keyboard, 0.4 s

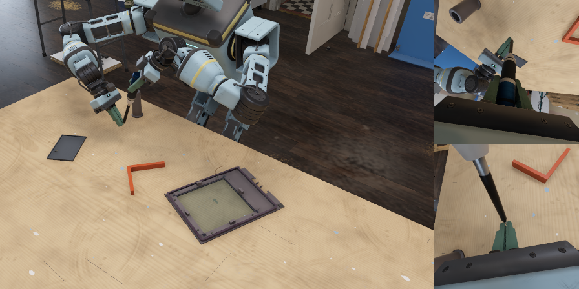R -327 908 1350, 51 82 -26, -44 -1 -90, 2. L -262 729 1315, -69 72 9, 6 18 -98, 30. Base. Camera 989, 2 59 80, 100 -4 0

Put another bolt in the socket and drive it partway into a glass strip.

R> r1 x2 L> a2 f4 w1 x30
